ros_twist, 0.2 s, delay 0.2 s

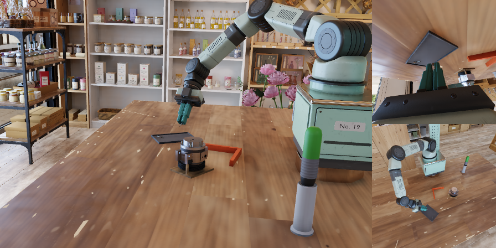R 478 -248 65, 18 61 -77, -96 28 0, 6. Camera 312 1167 430, 10 -96 -26, -99 -11 3

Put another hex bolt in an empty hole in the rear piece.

twist: {linear: {x: -0.024, y: 0.111, z: 0.184}, angular: {x: -0.76, y: 0.18, z: 0.13}}
gripper: {position: 0.004}
